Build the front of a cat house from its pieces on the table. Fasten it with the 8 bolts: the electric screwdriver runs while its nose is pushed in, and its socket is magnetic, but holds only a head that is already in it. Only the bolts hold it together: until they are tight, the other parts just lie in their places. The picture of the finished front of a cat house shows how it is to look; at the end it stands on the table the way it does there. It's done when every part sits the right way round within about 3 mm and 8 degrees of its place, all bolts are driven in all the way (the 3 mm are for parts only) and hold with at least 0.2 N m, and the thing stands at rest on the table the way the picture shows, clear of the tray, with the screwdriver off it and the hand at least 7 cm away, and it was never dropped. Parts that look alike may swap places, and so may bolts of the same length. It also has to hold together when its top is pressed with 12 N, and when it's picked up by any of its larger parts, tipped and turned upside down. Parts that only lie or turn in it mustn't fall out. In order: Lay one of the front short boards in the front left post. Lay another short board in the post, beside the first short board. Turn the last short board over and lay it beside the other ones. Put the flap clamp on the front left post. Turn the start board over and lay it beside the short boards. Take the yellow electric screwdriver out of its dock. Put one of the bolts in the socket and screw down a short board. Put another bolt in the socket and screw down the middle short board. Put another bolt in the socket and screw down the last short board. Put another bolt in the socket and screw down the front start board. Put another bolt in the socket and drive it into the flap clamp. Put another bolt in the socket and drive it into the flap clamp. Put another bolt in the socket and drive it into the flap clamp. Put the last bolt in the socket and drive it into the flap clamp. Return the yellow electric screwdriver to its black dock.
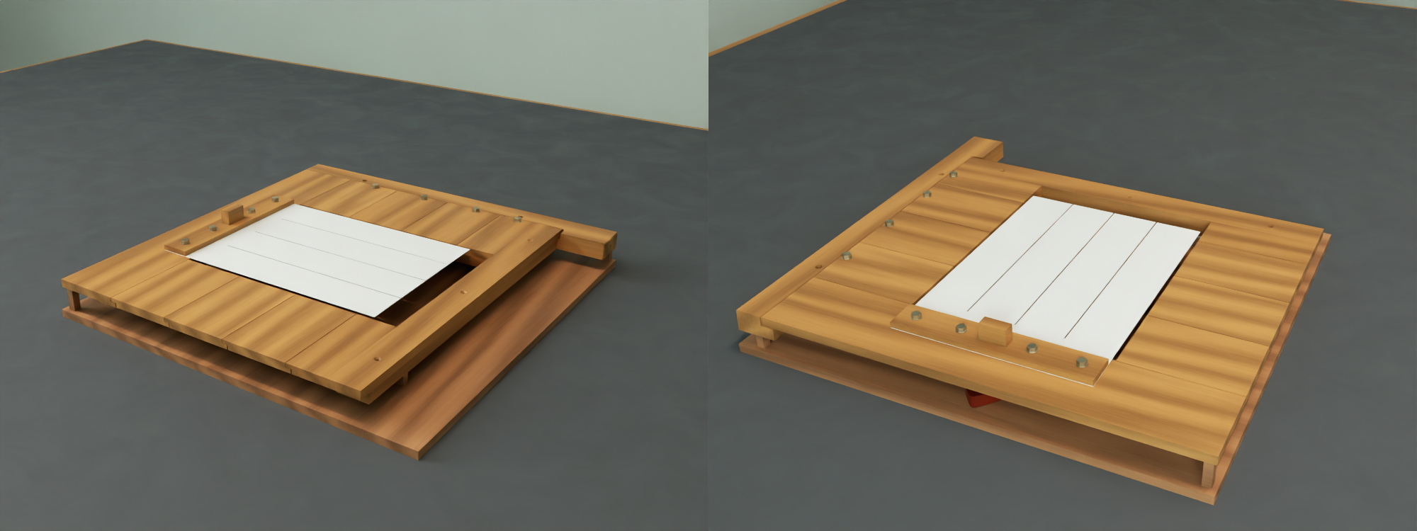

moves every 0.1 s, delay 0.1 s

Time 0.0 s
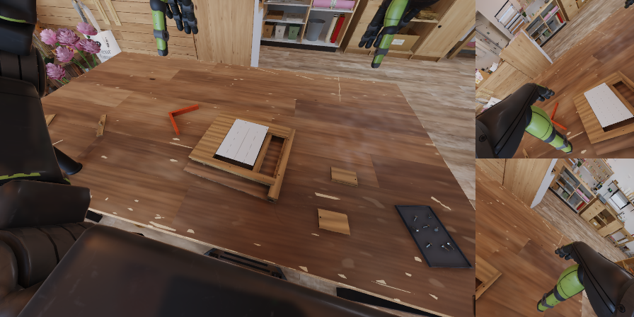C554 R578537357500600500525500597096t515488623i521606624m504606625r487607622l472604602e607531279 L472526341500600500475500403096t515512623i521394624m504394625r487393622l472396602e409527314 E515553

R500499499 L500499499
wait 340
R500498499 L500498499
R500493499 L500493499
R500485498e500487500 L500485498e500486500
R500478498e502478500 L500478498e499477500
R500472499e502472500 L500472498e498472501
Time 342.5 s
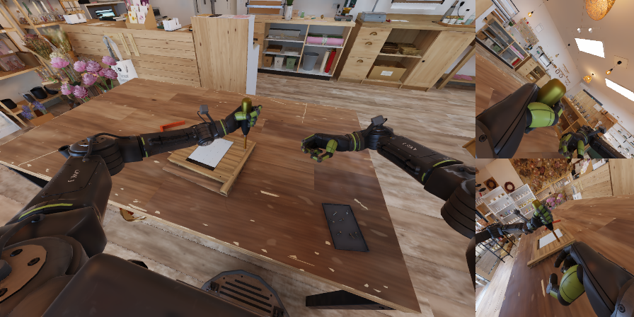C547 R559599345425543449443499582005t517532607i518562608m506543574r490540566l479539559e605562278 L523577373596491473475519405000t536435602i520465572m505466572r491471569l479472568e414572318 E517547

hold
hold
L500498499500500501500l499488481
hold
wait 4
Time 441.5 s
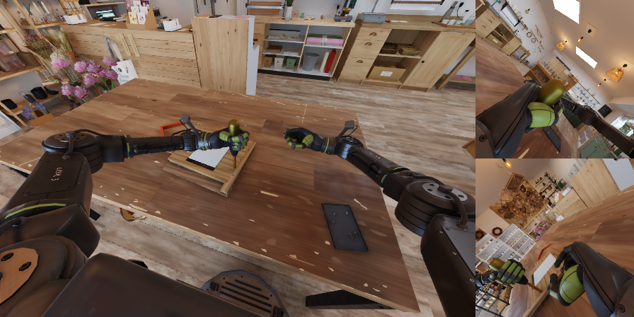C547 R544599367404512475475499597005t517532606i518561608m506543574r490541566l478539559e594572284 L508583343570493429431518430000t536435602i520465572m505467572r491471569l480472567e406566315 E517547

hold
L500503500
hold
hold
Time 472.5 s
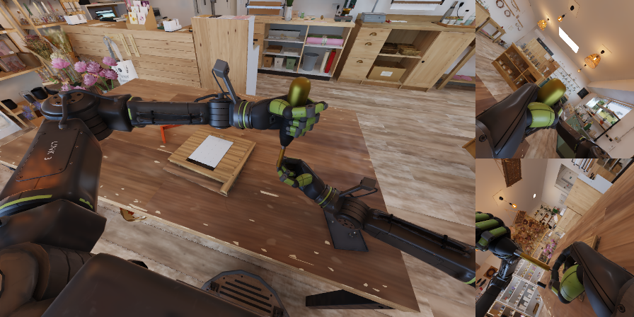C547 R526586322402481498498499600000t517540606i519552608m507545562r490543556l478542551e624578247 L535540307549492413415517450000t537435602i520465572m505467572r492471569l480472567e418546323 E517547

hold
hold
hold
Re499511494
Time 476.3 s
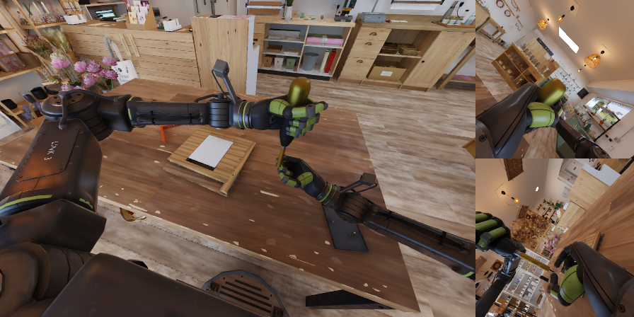C547 R527586322402481493493499600005t517533606i518562608m506544573r490541563l478540556e623578247 L535539307549492413415517450000t537435602i520465572m505467572r491471569l479472567e418546323 E517547

R513508506500499498500
R515510515501497495500r500499501l500500502 L498499500
R514511525502495492500m500500501r500499501 L495500502
R513512536502494489500 L488505508501498500500
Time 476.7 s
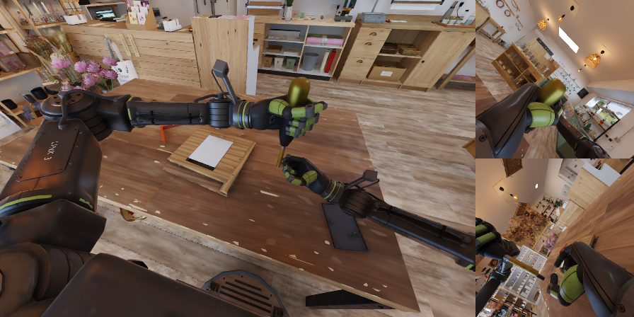C547 R532590326401486490490499599005t517533606i518562608m507544573r490540565l478540558e623575249 L535540308549492413415517450000t537435602i520465572m505467572r491471569l479472567e417546323 E517547

R512512543502493487500l501499501 L481512514501496500500r499486482
R512511543502492487500 L474521519501494501500
R511511538502493488500 L471527522501494501500
R509508528502496490500 L470530523501494500500
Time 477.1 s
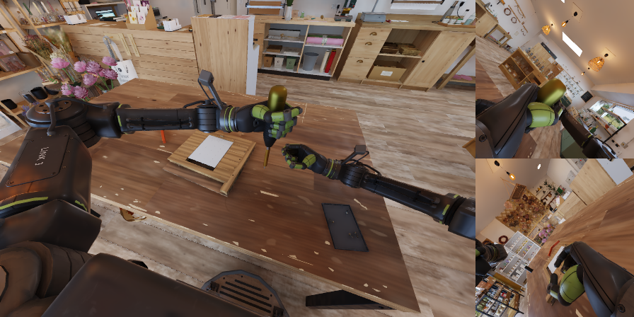C547 R538597343402504479478499598005t517533606i518562608m506544574r490540566l479539560e617567265 L527547314555492417419517445000t537435602i520465572m505467572r492471569l479472567e411549319 E517547

R507504518501497494500 L471529522501494500500
R504501508501499497500 L472528521501494501500i502492483
L473529521501494501500
R500499499 L474530521501494500500
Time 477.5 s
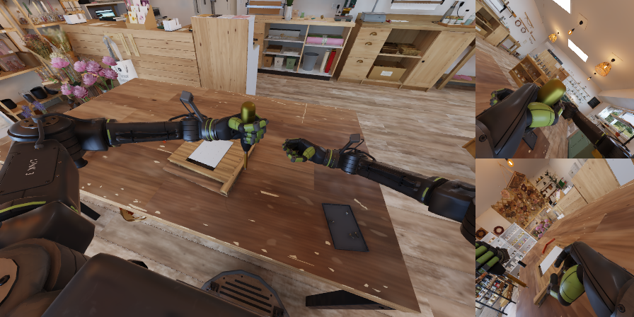C547 R540599350404512475475499597005t517533606i518562608m506544574r490540566l479539560e610564273 L515560325563492422424517437000t537435602i520465572m505467572r492471569l479472567e402554313 E517547

R501499499500500500500 L474530521501494500500
L479527517501495501500r498487481
L486523511501497501500
L493516505
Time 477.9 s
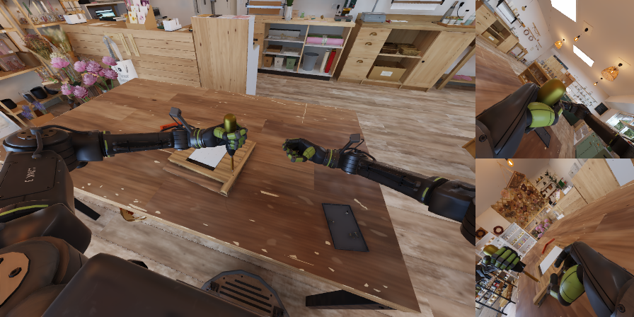C547 R541599350404512475475499597005t517533606i518562608m506544574r490540566l479539560e610564273 L505573334569493428430517431000t537435602i520465572m505467572r491471569l479472567e398559310 E517547

L498509501
L501503499
hold
L501498498501499501500t497494496
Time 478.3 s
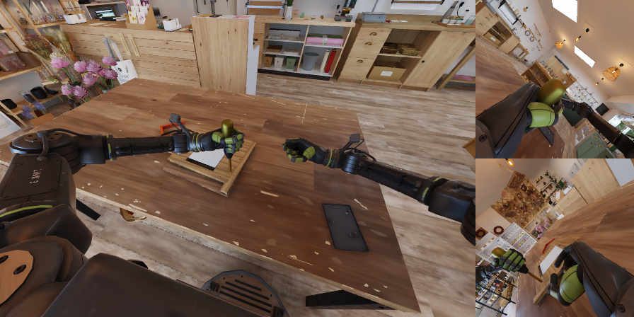C547 R541599350404512475475499597005t517533606i518562608m506544574r490540566l479539560e610564273 L504577335569492428430517431000t537435602i520465572m505467572r491471569l479472567e398562310 E517547

hold
hold
Lt497494496
hold
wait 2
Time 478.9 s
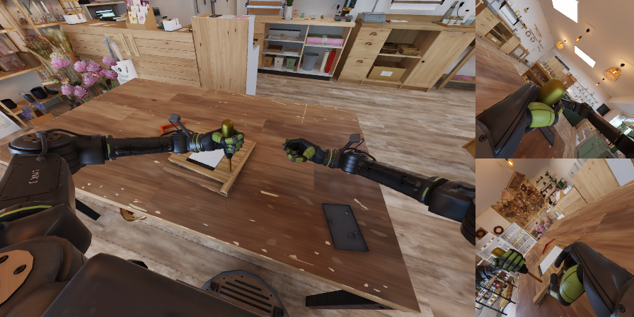C547 R541599350404512475475499597005t517533606i518562608m506544574r490540566l479539560e610564273 L504577335570493429430517430000t536434601i520465572m505467572r491471569l479472567e398561309 E517547

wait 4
Lt498495497
hold
hold
Lt497495498
L501500498
L501502497
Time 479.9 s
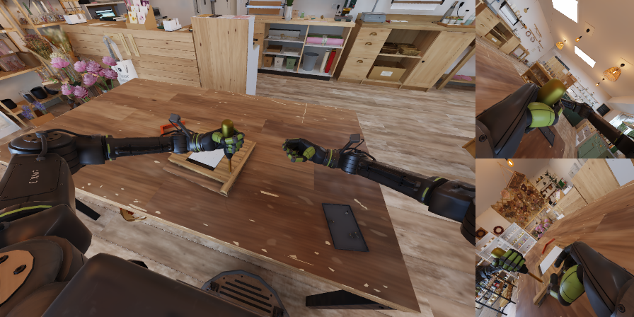C547 R541599350404512475475499597005t517533606i518562608m506544574r490540566l479539560e610564273 L504577335570493429430517430000t536435602i520465572m505467572r491471569l479472567e398561309 E517547

L501502497
L501501498
L501501499
hold
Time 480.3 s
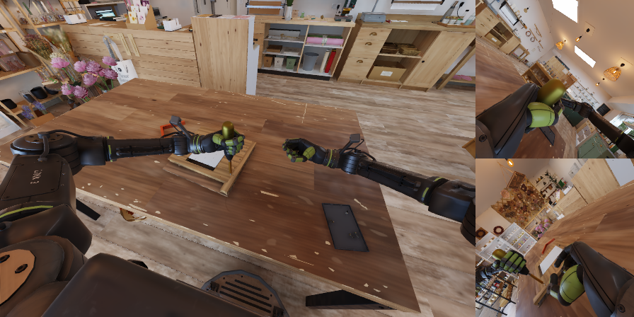C547 R541599350404512475475499597005t517533606i518562608m506544574r490540566l479539560e610564273 L504579334570493429431517430000t536435602i520465572m505467572r491471569l479472567e398562309 E517547

hold
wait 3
Le500506499
L500499498
L500501499
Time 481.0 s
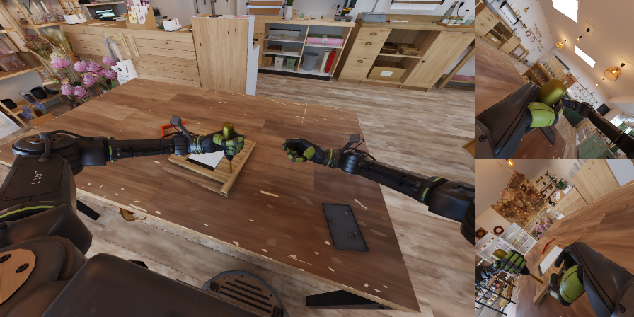C547 R541599350404512475475499597005t517533606i518562608m506544574r490540566l479539560e610564273 L504579334570493429430517430000t536435602i520465572m505467572r491471569l479472567e398563309 E517547

L500501499
L501502499t498495496
L501502498
L500502498
